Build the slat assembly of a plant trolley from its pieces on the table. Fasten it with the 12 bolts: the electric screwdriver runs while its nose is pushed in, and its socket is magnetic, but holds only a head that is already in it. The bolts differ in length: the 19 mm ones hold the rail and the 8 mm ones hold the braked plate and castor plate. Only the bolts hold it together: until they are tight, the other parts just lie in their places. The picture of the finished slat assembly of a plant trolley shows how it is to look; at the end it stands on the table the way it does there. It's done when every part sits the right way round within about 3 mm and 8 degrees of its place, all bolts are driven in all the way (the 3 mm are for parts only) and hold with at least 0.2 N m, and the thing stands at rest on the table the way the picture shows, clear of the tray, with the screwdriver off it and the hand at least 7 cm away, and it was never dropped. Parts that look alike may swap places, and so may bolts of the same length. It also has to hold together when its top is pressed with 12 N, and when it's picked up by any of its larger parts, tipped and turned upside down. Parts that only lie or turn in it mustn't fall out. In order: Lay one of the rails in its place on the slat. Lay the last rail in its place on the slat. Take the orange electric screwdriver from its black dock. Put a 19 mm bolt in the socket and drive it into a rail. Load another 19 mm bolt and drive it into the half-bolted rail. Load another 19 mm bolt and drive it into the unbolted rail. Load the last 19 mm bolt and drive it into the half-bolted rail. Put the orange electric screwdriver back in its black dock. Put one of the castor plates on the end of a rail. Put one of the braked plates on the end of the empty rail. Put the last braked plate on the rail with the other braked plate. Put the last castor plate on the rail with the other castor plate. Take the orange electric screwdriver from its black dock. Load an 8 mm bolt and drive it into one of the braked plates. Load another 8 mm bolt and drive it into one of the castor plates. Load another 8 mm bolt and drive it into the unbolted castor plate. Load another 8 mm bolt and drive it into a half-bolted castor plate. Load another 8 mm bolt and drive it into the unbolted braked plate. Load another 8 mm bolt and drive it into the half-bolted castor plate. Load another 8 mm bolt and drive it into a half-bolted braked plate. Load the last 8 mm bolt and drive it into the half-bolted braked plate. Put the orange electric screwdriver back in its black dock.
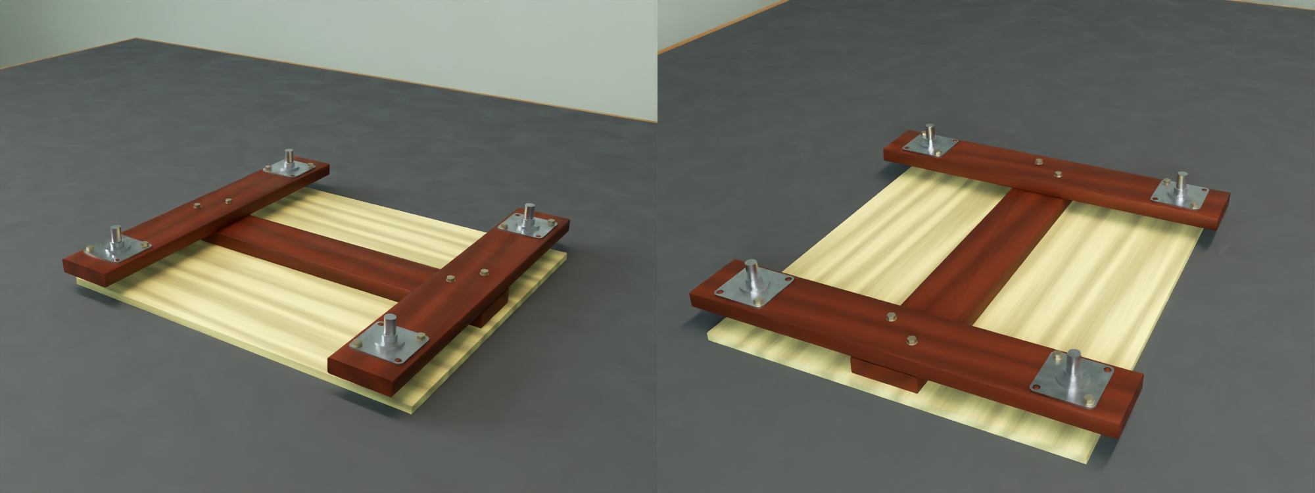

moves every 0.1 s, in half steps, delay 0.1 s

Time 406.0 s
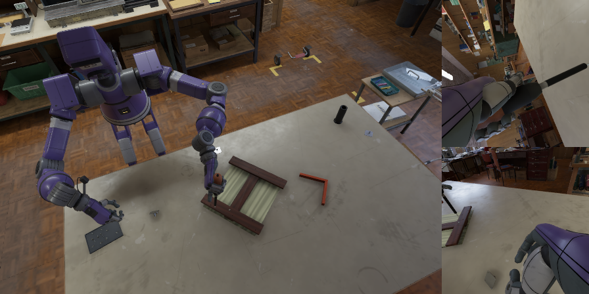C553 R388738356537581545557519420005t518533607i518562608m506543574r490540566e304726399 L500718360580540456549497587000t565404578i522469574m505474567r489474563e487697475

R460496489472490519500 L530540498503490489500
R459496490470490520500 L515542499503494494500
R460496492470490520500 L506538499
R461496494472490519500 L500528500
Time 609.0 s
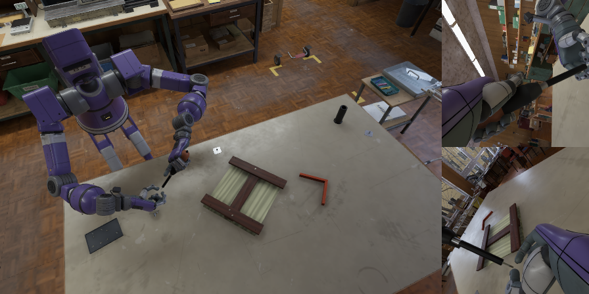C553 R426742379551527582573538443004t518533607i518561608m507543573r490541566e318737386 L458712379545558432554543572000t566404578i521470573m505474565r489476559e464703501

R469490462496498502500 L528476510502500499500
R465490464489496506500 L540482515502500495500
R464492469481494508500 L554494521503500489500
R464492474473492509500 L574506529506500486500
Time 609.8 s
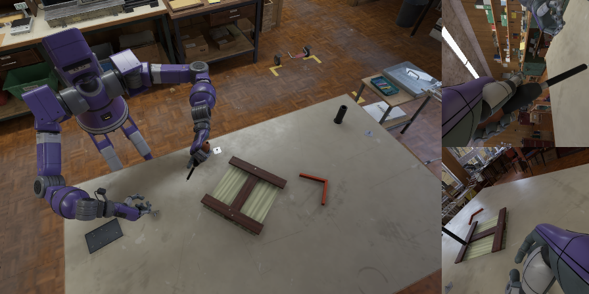C553 R412739366541551575573531439005t518533607i518561608m506543574r490541566e310729379 L482710388554554435559531574000t566404578i521470573m505474565r489476559e465692510

R466494477466490513500 L591516536509500479500
R466494479466490513500 L592518537508500477500e498512505
R466494482466490513500 L593516539508500477500
R463494481465490514500e475472486 L597516542508498477500
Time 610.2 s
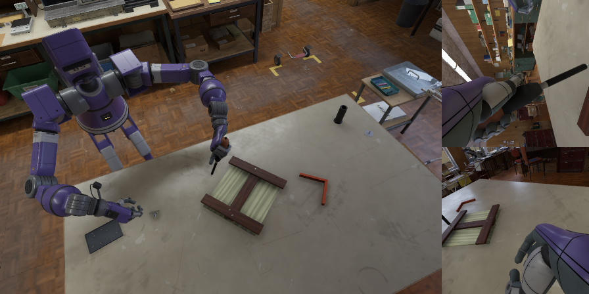C553 R404739361530572562575523438005t518533607i518561608m506543574r490541566e306723376 L503713396562548438563517576000t566404578i521470573m505474565r489476559e465693512

R460496480466490513500 L596514540508498477500
R461498482468490512500 L592514537509500479500
R460498480466490513500 L591516536509500479500
R462496479466490513500 L582520531509498482500e500510470
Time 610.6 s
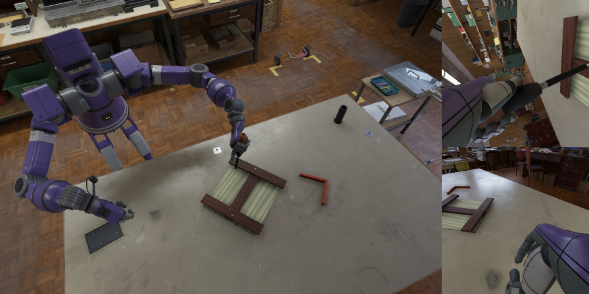C553 R396739356518588544578514438005t518533607i518561608m506543574r490541566e301718374 L524716404570541441564502577000t566404578i521470573m505474565r489476559e465697510

R462494479465490511500 L567526528506498486500
R463494481467492511500 L547532520503500489500
R466496482470492511500 L530540514503500494500
R469500485473492512500 L517540507503498496500
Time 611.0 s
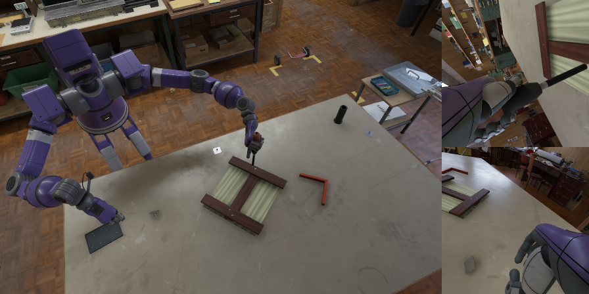C553 R387738351508597521581506441005t518533607i518561608m506543574r490541566e295715373 L539722410574535443564492577000t566404578i521470573m505474565r489476559e465700504

R472500485477494508500 L509536504
R473498487482494505500 L504526503502498499500
R477500487487496505500 L498514501
R481500490491498505500 L498504501
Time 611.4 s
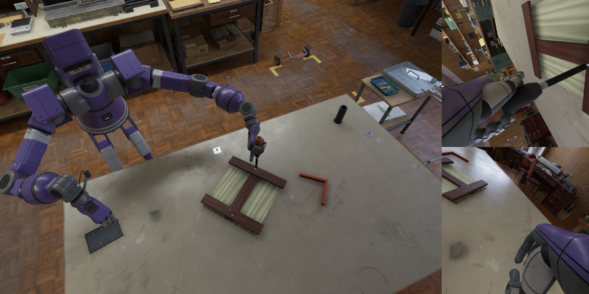C553 R381738347501600504583501445005t518533607i518561608m506543574r490541566e290713374 L541730412575534444563490577000t566404578i521470573m505474565r489476559e464704501

R487500493
L500500500
R499500498500500500500
R500500500
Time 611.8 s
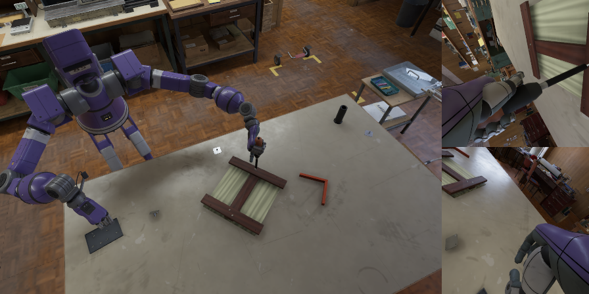C553 R378738345499600500584501445005t518533607i518561608m506543574r490541566e288712374 L541730412575534444562489577000t566404578i521470573m505474565r489476559e464704501

hold
hold
hold
hold
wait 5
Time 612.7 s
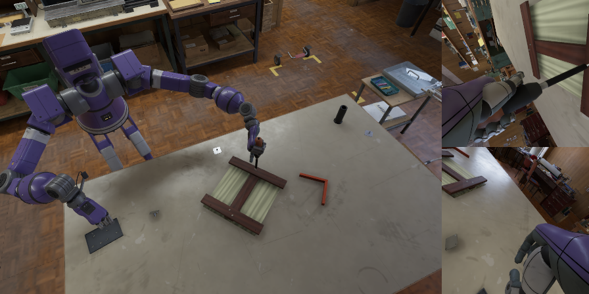C553 R378738345499600500584501445005t518533607i518561608m506543574r490541566e288712374 L541730411575534444563489577000t566404578i521470573m505474565r489476559e464704501

hold
hold
hold
hold
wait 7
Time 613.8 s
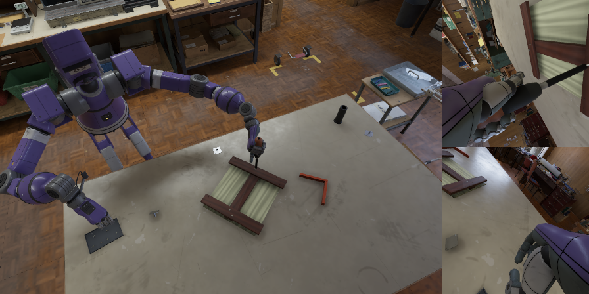C553 R378738345499600500584501445005t518533607i518561608m506543574r490541566e288712374 L541730411575534444563489577000t566404578i521470573m505474565r489476559e464704501

hold
hold
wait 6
L502498499
L506500495
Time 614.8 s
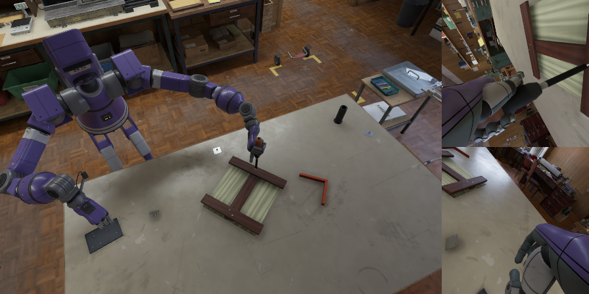C553 R378738345499600500584501445005t518533607i518561608m506543574r490541566e288712374 L541730411575534444563489577000t566404578i521470573m505474565r489476559e464704501

L510502488
L514504484
L512504485
L506506490500500500500
